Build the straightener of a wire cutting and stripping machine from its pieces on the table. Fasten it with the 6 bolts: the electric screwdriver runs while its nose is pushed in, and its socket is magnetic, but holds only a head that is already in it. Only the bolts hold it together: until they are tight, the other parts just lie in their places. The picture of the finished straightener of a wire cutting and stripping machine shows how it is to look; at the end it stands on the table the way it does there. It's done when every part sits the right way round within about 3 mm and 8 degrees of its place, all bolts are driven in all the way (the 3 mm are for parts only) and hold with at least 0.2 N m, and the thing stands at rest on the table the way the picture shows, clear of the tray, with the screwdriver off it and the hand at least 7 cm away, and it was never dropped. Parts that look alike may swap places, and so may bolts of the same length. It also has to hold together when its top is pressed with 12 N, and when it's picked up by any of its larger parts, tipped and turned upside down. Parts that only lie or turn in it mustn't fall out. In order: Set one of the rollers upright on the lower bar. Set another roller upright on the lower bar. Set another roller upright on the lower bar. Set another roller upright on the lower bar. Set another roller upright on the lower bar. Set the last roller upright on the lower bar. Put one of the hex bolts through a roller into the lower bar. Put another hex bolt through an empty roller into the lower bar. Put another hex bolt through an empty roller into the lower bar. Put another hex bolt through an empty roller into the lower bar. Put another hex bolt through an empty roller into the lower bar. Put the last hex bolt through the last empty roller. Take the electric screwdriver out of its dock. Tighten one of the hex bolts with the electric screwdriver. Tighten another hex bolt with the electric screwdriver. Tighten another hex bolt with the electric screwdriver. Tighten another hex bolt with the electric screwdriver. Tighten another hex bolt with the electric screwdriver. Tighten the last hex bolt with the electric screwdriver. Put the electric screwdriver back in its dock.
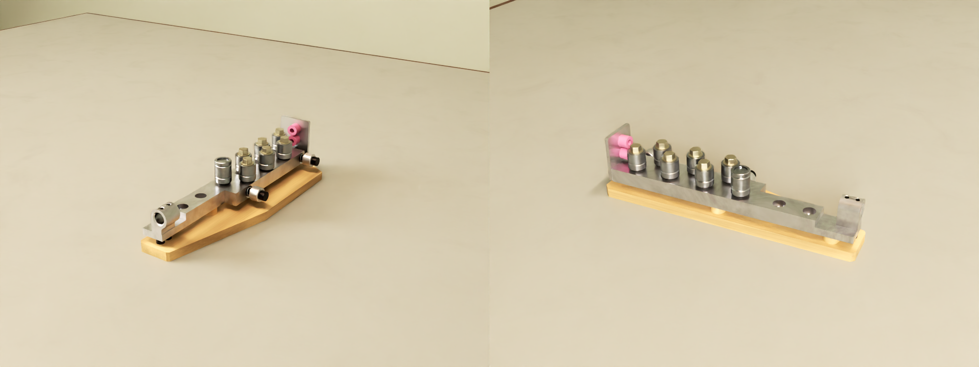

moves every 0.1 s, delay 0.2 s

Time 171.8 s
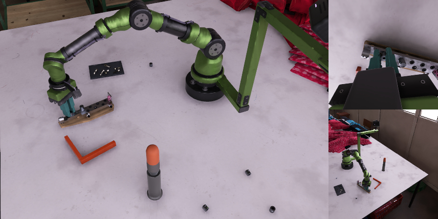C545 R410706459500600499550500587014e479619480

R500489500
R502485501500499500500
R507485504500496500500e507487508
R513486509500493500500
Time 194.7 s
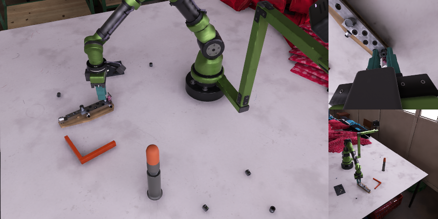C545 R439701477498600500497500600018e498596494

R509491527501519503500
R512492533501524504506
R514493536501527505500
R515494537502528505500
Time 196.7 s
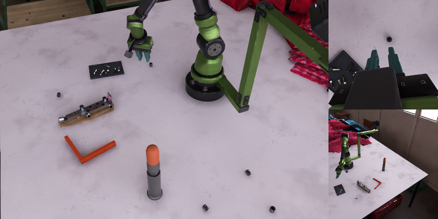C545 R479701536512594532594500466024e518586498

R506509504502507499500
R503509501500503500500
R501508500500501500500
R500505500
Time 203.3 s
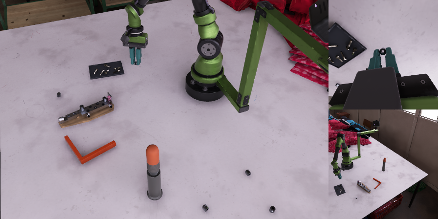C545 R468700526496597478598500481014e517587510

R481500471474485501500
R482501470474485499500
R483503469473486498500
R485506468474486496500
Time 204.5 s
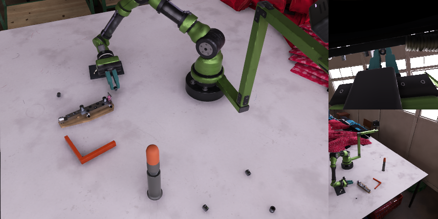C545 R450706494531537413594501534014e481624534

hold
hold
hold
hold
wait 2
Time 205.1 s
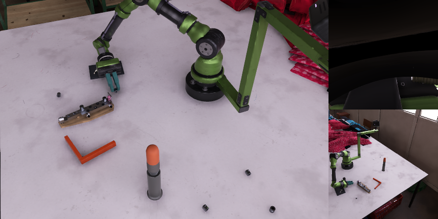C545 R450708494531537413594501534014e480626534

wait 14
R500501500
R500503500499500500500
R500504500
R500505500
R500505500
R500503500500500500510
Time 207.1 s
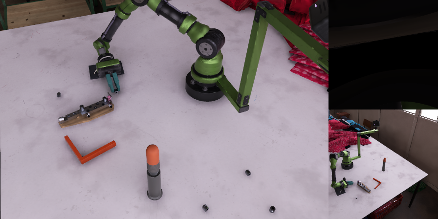C545 R450709494531537412594501534014e480627535

hold
hold
hold
hold
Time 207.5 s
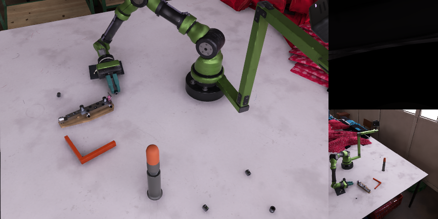C545 R450710494531536412594501534014e480628535

hold
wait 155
R500499500
R500496500
R500492500
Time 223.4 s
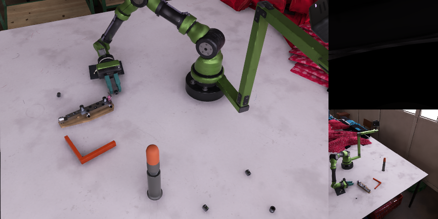C545 R450710494531537412594501534024e480628535

R500490500502500501500
R500492499506500502500
R500495499511501504500
R501497499517500506500
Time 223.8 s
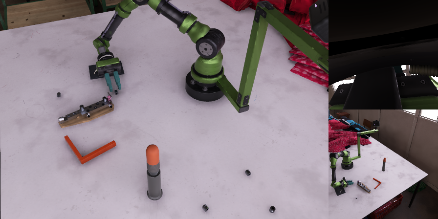C545 R450707494531539413594501534024e481626534

R500497499522500508500
R500498498525500510500
R500498499527500510500
R500498499527500510500
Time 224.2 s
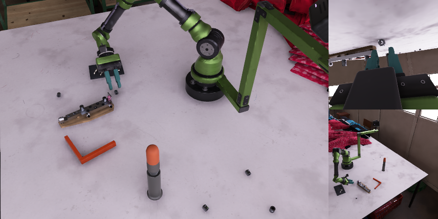C545 R450706493525564428594501533024e485613525

R501498499527500510500e526472467
R501498499528500510500
R501498499528500510500
R501498499527500510500
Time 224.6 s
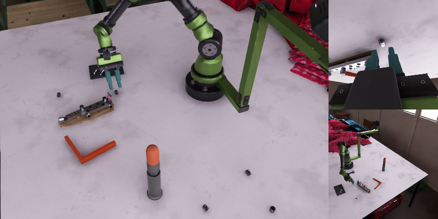C545 R450705493514591460594500534024e495598510

R500498499525500510500
R499499499521500508500
R500500499517500506500
R500504499511500504500
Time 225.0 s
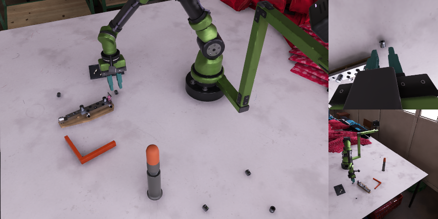C545 R450704492500600498594500534024e504592495

R500507499506500502500
R500508500
R500507500
R500504500
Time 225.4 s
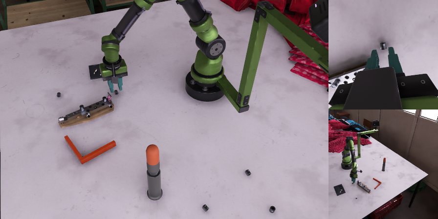C545 R450706492496599513594500534024e505592487

hold
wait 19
R500503500
R500506500
R500509500500499500500
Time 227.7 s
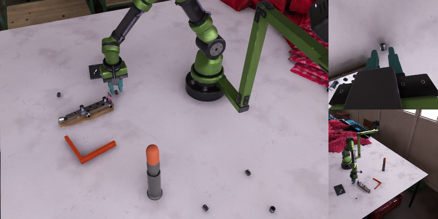C545 R450707492496599513594500534024e505593487

R501511500
R501510500
R501507500
hold
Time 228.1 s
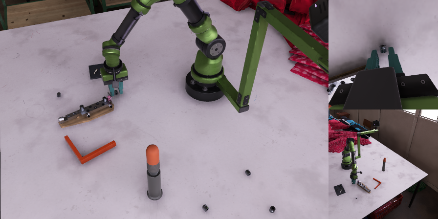C545 R450711492496599513594500535024e503594486

R500501500
R499500500500500500497
hold
hold
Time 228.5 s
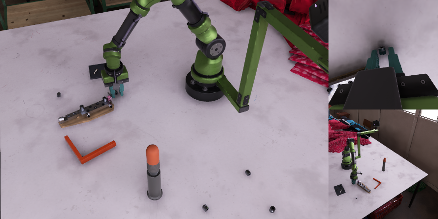C545 R450713492496599513594500535024e501595486

hold
R500500500500500500497
hold
R500500500500500500497
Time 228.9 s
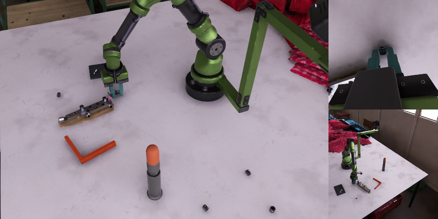C545 R450713492496599513594500535018e501595486

hold
R500500500500500500497
hold
R500500500500500500497
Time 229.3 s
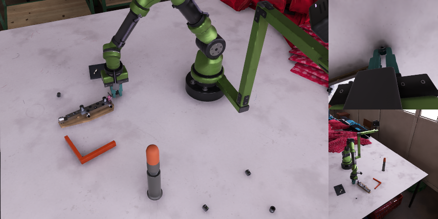C545 R450713492496599513594500535015e501595486

hold
hold
hold
hold
hold
hold
R500500500500500500497
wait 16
R500497500
R501493500
R501486500
R500481500500499500500
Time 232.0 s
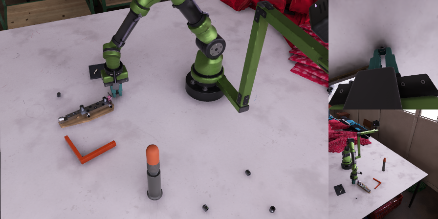C545 R450712492496599513594500535014e502595486

R499481499499497500500
R498483498498494499500
R497487497496489498500
R496490495493483496500
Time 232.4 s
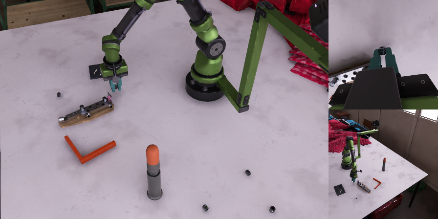C545 R450704491495599511592500539014e507591489

R495493494491477494500
R493494493491474493500
R494495493492472491500
R494494493492472490500
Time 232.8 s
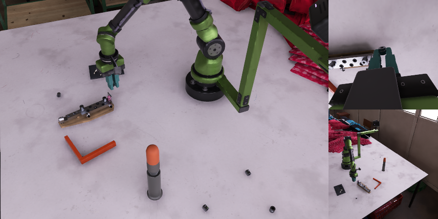C545 R448700489500600500578500562014e507591493

R494494493493472490500
R494495493494471490500
R494495494495471489500
R494495494496472488500
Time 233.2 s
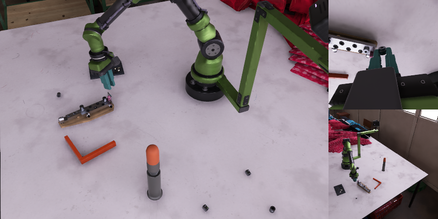C545 R445698486517598492546500589014e500594497

R494496493498472488500
R494496493500472488500
R494496493501472487500
R494496493502472487500
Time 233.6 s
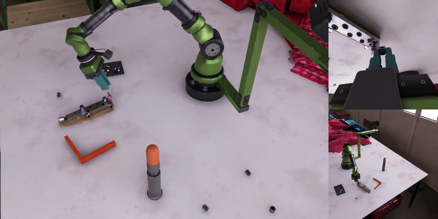C545 R443696483536593499504500600014e490602497

R494496493503472488500
R494496493504472489500
R494497493505472489500
R494497493507472490500
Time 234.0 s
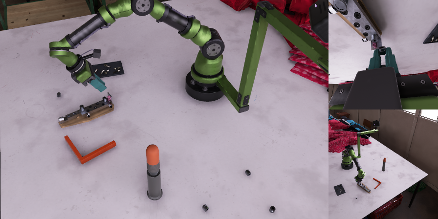C545 R440694480549585520462500593014e481613490

R494497493508472491500
R494497493509472491500
R494497493510471492500
R493497492510471493500
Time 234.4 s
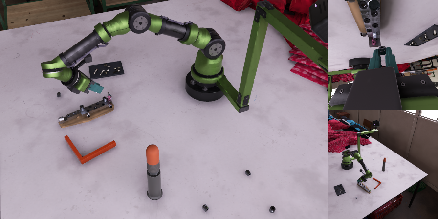C545 R437692477547574549428500569014e478622479

R493497492511472495500
R493498493512472496500
R493498493512472497500
R493498492512472498500e513493487
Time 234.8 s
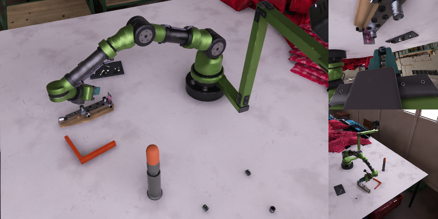C545 R434691474526560576405500532014e481626467

R493498492512472500500
R492499491512472501500
R492499491512472503500
R493500491512472504500
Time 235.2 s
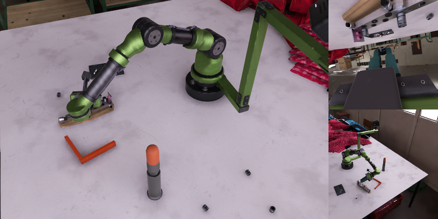C545 R431690471491544589400500490014e486623460

R493500490511472505500
R493501490510473506500
R494502491509476506500e508494497
R496504493507480505500
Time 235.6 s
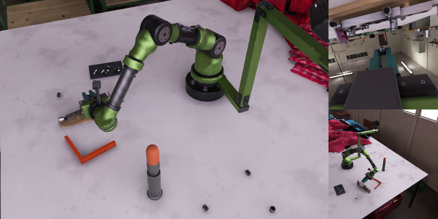C545 R428690467452526583414500450014e493619456

R497508495504485504500
R498513497503491503500
R499517499
R499518500500499500500
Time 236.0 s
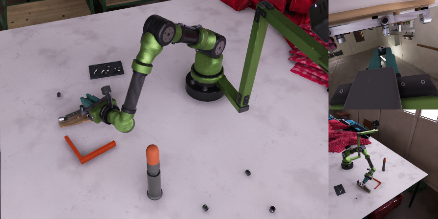C545 R426693464429515569430500428014e495618454

R499514500
R500508500500500500500
R500504500
hold
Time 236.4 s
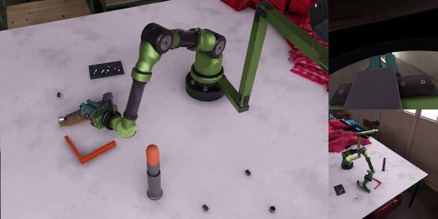C545 R425700464428514567432500427014e494623452

hold
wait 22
R500501500
R500503499501500501500
R500504499
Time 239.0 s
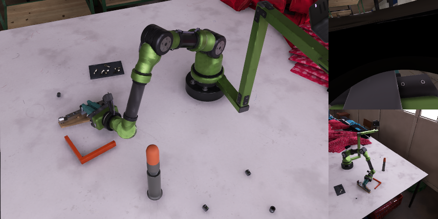C545 R425700464428514568432500427014e493624452

R500505500
R500504501
R500503500501500500504
hold
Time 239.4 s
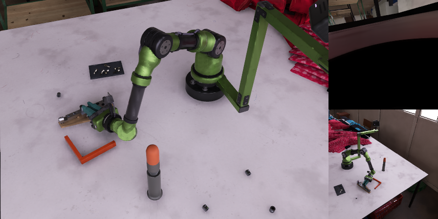C545 R425702464428513568432500427014e493626450

hold
hold
hold
hold
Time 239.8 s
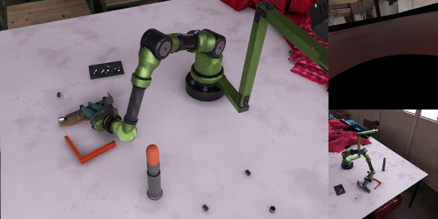C545 R425703464428512568432501427018e493627450

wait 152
R501499500
R501497499
R502493498
R505487496
R506483495499501500500
R505482494498502501500
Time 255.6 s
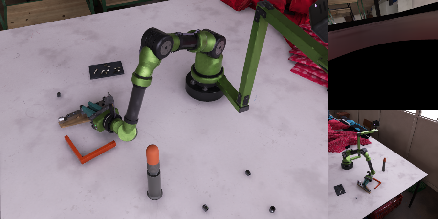C545 R426701463428512568432501427018e494625450

R504483496496503502500
R500487499492507505500
R496492503488511508500e493499507
R492495505484514511500
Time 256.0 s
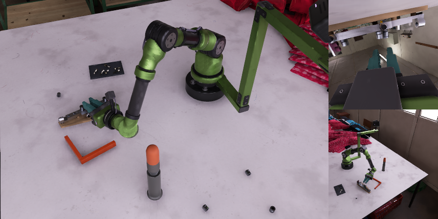C545 R428693461430514570429496430018e497619452

R491497506482516513500
R490498506481518514500
R489499506481518514506
R490500506482518515500
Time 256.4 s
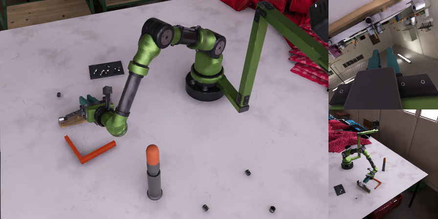C545 R425691463441520579420472447018e494620454

R490500506482519516500
R489501507482519516500
R489501507483519515500
R490501507484520516500
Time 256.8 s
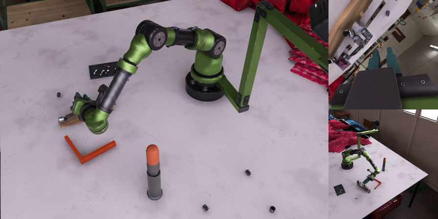C545 R421691465459531586420442483022e489623457

R490502507484520516500
R490502507485520516500e486509513
R489502508485520516500
R489502509486521516500
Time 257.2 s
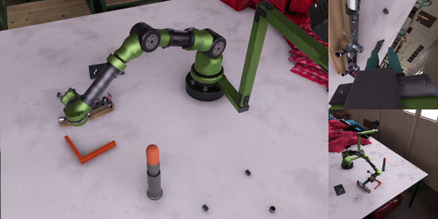C545 R416691469476545586438425522024e484627461

R489503508486522516500
R489503508487522516500
R489503508487522516500
R489503508487522516500
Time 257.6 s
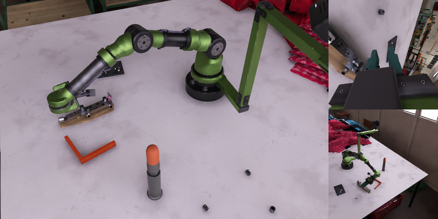C545 R412692472491558581470421554024e478632466

R490504508487522515500
R490504508488523515500
R489504509488524515500
R489504509488524514500
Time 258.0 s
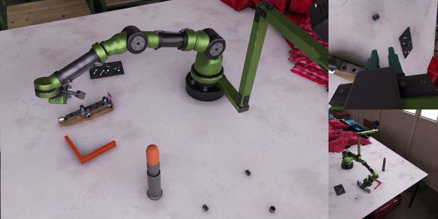C545 R407694476501572569510431572024e474636471

R488504509489523514500
R488505509489524513500
R488505509488525513500
R488505509488525513500
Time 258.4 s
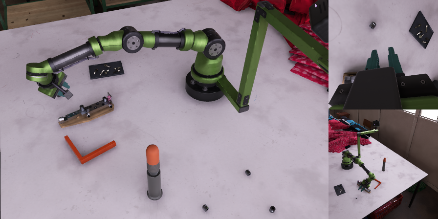C545 R403696480506584555550450571024e471639477

R488506509489524513500
R488506510489525512500
R489506510488525511500
R489507509488524510500
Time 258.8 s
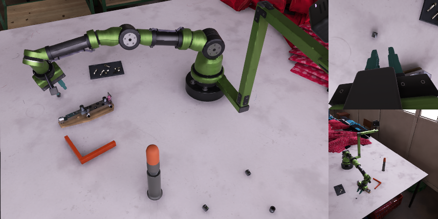C545 R397698484506594535584477549024e468640487

R490507508489522509500e499494525
R492508507492517507500
R494508505494512505500
R497512502497507503500
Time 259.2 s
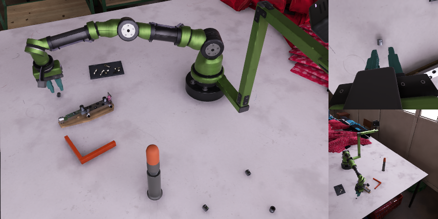C545 R393701488502598519597494522024e467638495

R500513501
R501511500
R500507500499500500500
hold
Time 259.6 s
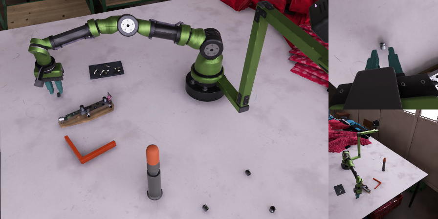C545 R392706489499599514599500510024e467638499

R500501500
hold
hold
hold
hold
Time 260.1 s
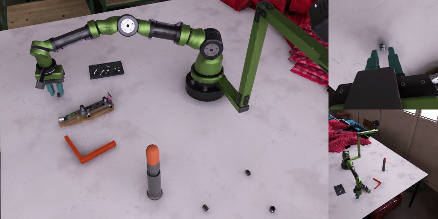C545 R392708489499599513599500510024e467639499

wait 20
R500501500
R499504500
R499508500
R499510500
R500510500
R500508500
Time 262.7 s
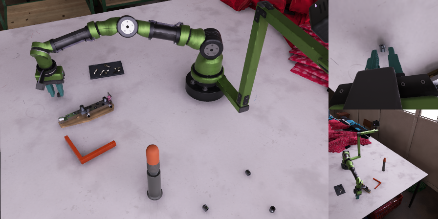C545 R391709489499599513599500510024e467640499

R499505500
hold
hold
R500499500500500500497
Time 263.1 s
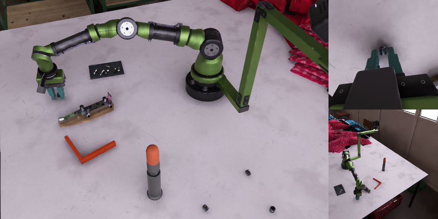C545 R391713489499599513599500510024e466642499

hold
R500500500
R500500500500500500497
R501500500500500500497
